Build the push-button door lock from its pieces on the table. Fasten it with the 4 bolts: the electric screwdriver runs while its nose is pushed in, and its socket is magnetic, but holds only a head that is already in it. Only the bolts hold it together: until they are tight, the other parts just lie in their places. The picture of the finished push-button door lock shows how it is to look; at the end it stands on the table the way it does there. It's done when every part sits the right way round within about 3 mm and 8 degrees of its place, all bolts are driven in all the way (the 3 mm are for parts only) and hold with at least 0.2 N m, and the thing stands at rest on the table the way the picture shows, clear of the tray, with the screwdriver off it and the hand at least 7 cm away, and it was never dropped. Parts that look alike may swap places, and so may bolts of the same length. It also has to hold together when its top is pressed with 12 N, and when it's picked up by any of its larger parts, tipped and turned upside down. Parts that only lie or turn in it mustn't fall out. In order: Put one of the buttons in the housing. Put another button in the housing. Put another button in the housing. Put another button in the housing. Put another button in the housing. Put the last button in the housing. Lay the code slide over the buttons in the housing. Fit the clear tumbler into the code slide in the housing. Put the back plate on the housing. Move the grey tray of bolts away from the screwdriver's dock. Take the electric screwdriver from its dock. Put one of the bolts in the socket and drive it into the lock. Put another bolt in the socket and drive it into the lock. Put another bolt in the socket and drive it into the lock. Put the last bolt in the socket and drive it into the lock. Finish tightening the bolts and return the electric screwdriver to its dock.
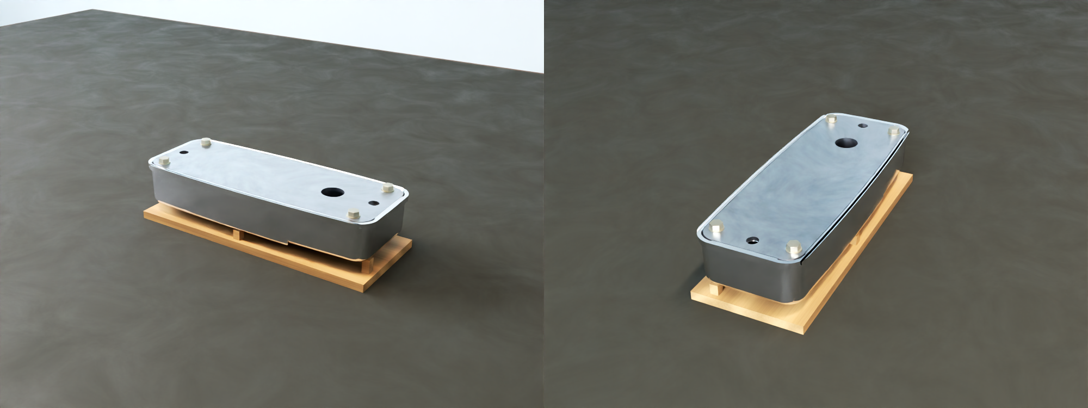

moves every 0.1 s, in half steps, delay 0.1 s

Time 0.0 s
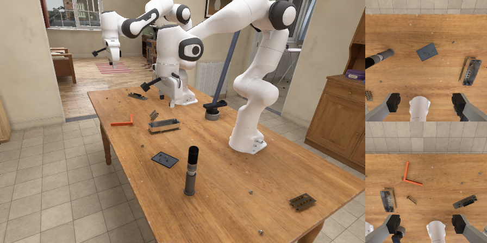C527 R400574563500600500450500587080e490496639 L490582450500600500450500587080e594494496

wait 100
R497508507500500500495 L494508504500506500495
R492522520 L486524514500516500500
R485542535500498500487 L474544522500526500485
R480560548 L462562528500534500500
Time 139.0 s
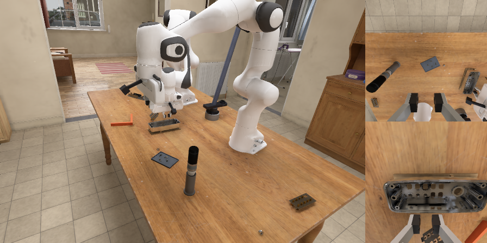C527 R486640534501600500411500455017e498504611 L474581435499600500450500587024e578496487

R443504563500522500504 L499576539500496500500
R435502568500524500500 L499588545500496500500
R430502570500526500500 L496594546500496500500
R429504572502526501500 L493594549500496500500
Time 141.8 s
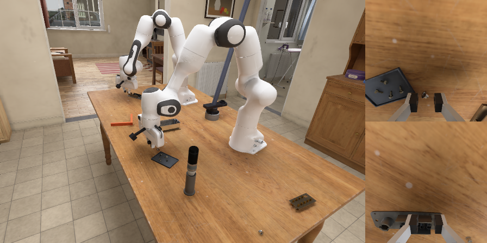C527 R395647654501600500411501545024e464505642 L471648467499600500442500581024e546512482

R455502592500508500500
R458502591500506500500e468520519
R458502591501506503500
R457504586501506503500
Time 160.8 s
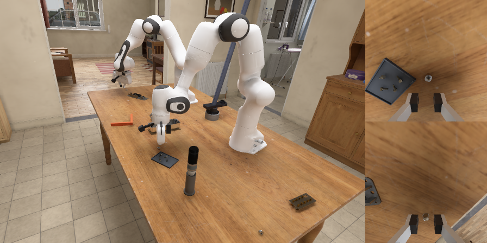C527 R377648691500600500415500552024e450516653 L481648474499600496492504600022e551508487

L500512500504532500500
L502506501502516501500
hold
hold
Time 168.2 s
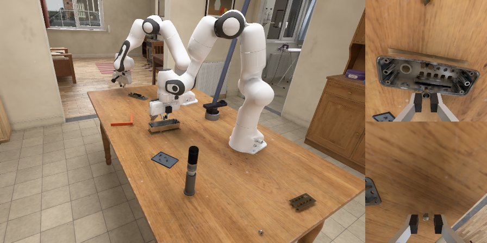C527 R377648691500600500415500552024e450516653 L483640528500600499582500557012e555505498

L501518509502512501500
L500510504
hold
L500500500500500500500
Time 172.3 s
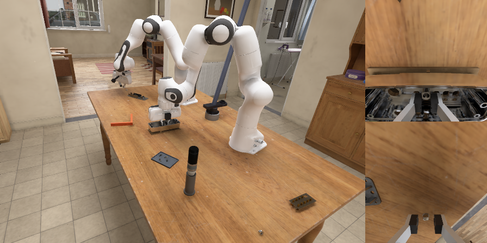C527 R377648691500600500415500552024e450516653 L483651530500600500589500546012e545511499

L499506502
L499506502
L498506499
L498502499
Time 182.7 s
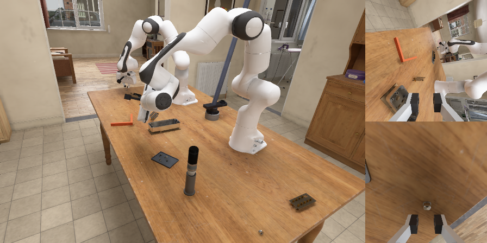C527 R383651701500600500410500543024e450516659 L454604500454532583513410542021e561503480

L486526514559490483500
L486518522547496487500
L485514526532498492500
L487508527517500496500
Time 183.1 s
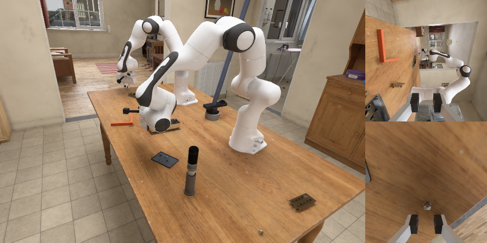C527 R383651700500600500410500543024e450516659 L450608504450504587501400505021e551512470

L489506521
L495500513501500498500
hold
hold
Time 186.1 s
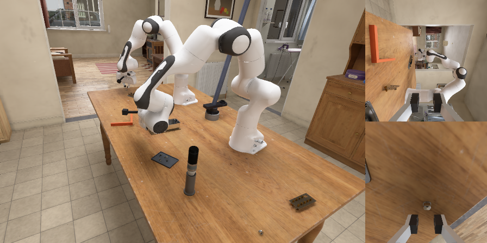C527 R383651701500600500410500543024e450516659 L448609507450501587500400501021e548515469

R497520501
R497530501
R497528501
R497516501
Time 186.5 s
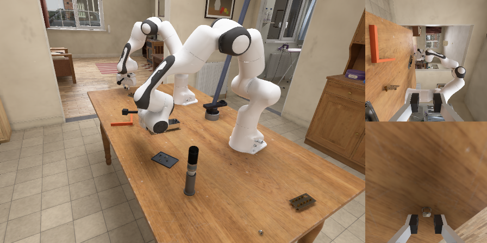C527 R383655701500600500410500543024e447519659 L448609507450501587500400501021e548515469

R499508502
hold
hold
hold
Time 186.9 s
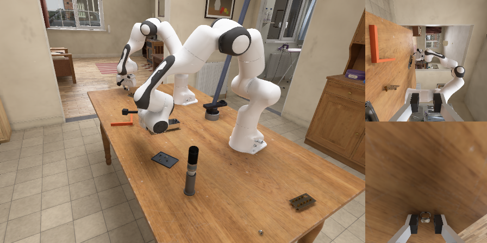C527 R383657701500600500410500543024e446520660 L448609507450501587500400501021e548515469

R500500500500500500476
hold
hold
hold
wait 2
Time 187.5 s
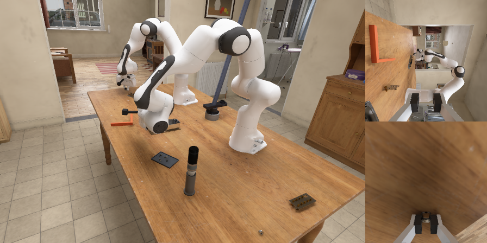C527 R383657701500600500410500543012e446520660 L448609507450501587500400501021e548515469

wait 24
R501496498
R503486499498502499500
R504476495497508497500
R505466487492516492500
R508460471486526488500
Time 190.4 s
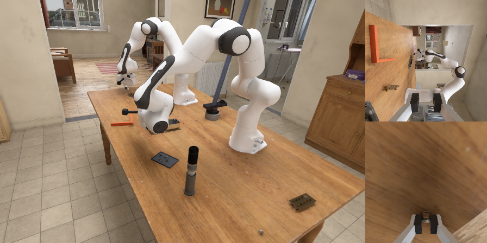C527 R383656701500600499410501544012e448518659 L448609507450501587500400501021e548515469

R514458452479536483500
R520462432474544478500
R525464415476544475500
R527466405478540476500
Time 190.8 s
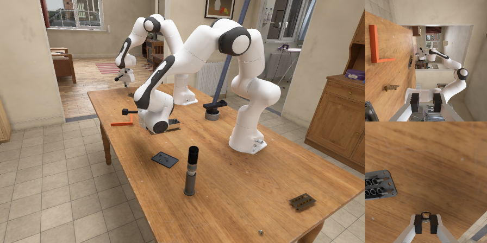C527 R386647691510598484427518565012e453513657 L448609507450501587500400500021e548515469

R529468399480534476500
R531470400482530475500
R530470398486528477500
R531472396488526478500
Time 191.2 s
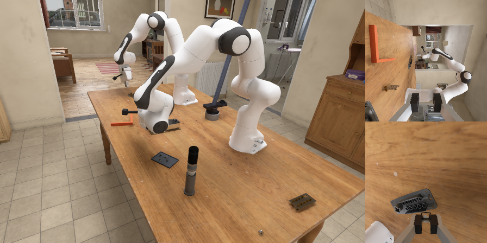C527 R392640671520592466452539578012e459508654 L448609507450501587500400500021e548515469

R531474396488524478500
R532476396488522478500
R531476396488520478500
R530478398490520478500
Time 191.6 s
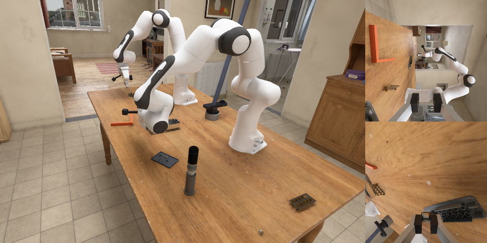C527 R398635652526586456472550582012e466504651 L448609507450501587500400500021e548515469

R531480396490520478500
R533480395491518479500
R533478395492518477500
R530478398492518477500
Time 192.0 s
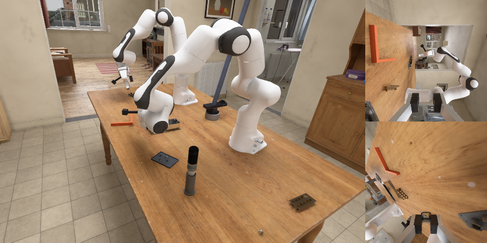C527 R405630629532578446493559580012e470502648 L448609507450501587500400500021e548515469

R530480398492516477500
R531480396492516477500
R532478398492516477500
R533478399493516475500
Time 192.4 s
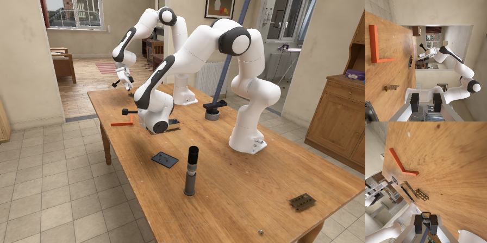C527 R412625605537568437516562577012e473501644 L448609507450501587500400501021e548515469

R532478398493514475500
R532480398493514475500
R531480400494514474500
R533482401494514474500
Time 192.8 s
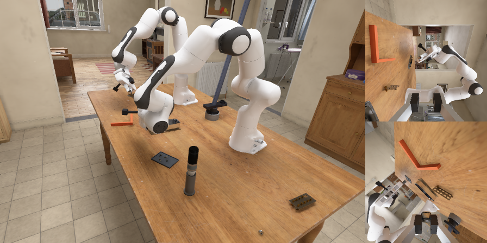C527 R419621583541558430536561571012e474501640 L448609507450501587500400501021e548515469

R532482398493514471500
R530482398493512471500
R530482398493512469500
R530482398494512467500
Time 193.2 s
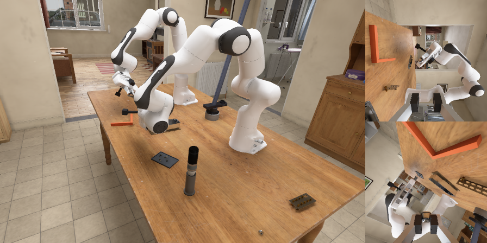C527 R426617562545546423555553564012e473502635 L448609507450501587500400501021e548515469

R532480398494512463500
R532480398495512461500
R533484401494512456500
R534484404494510452500
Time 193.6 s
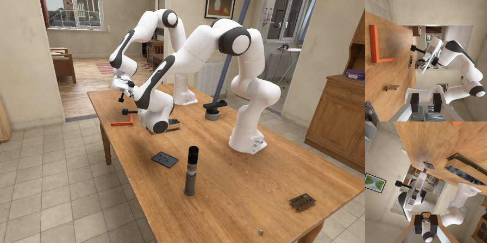C527 R432612540549530418573538557012e470506628 L448609507450501587500400501021e548515469

R532486414493508449500
R527488425492508451500
R524494438493506460500
R522496448495504470500
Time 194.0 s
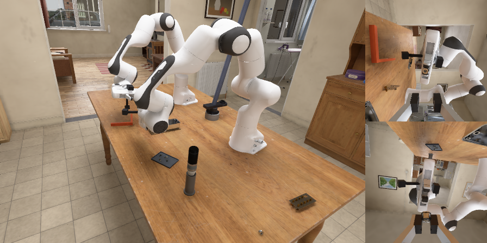C527 R439609523551512415584514552012e464512621 L448609507450501587500400501021e548515469

R517498464498502484500
R513498475
R507500488
hold
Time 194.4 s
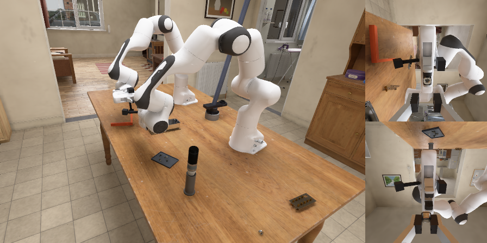C527 R443608513550500413587500550012e462515618 L448609507450501587500400501021e548515469

hold
hold
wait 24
L495498507
L489498515
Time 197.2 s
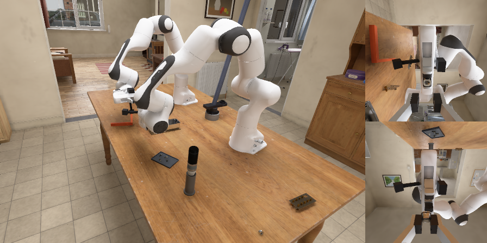C527 R444609512550500413587500550012e462515617 L448609507450501587500400501021e548515469

L490498520501500503500
L489498517
L489498515
L492498514
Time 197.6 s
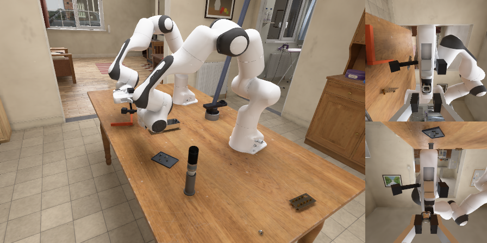C527 R444609512550500413587500550012e462515617 L446609511450500587501400500021e546515469

L496500509
hold
hold
hold
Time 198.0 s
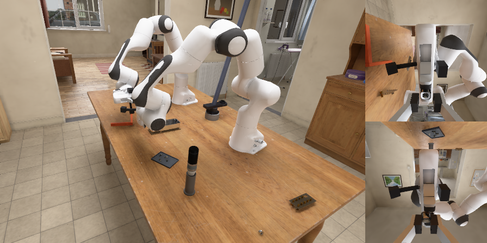C527 R444609512550500413587500550012e462515618 L445608513450500587501400500021e546516470

hold
L500500500501500498479
hold
L500500500500500500500
hold
R500500500501500498500
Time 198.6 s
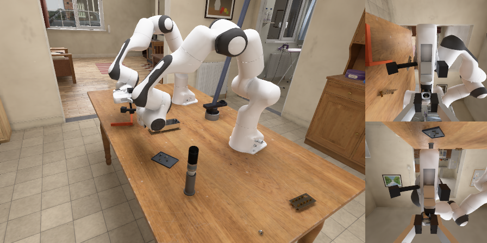C527 R444609512550500413587500550012e462515618 L445608513450500587500400500012e546516470

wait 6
R500500500500500500514
R500500500500500500510
hold
hold
hold
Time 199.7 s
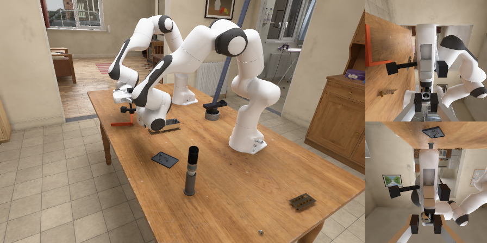C527 R444609512550500413587500550022e462515618 L445608513450500587500400500012e546516470

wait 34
R494500508 L505500493
R488500519499500502500 L511500483497500501500
R476498538501500507500 L518502473488500504500
R468494552505498515500 L523504471475502507500
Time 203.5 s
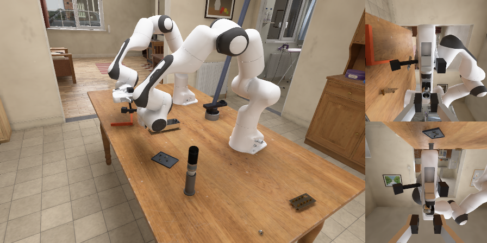C527 R442609515550501413587501550022e462515618 L447609510450501587501400502012e547515470

R457484562507498529500 L526510478460506512500
R449478570512496540504 L531516489446508514500
R441470573514492549500 L534520501437512517500
R440466572516488554500 L538524512432516517500
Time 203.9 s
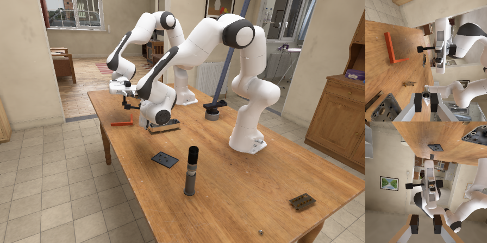C527 R432605529549518415584517552023e467509625 L453611506452524585511406533012e552509474

R440462570518484560500 L542530524431522515500
R440462572520480562500 L544534529432524513500
R440460572521476563500 L546538536433528511500
R442460571524472562500 L546542541433534509500
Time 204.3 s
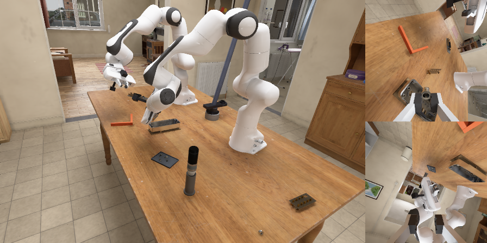C527 R419597545545549425563543565026e476501633 L462618511460558571529435570012e559503485

R446462566527468561503 L544546546435538505500
R448466563527464559500 L543550548438540502500
R450468557529460555500 L541548547442544500500
R454472554530458552496 L539546542443546496500
